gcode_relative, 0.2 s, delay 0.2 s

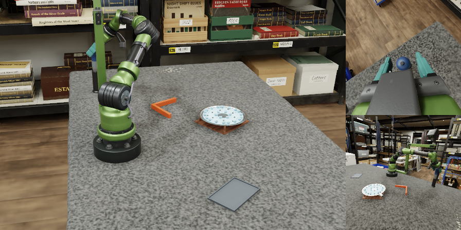R -47 592 961, -60 28 -75, 42 91 0, 66. Camera -90 -1337 1534, 19 88 -43, 98 -21 1

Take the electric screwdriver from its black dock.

G4 P0
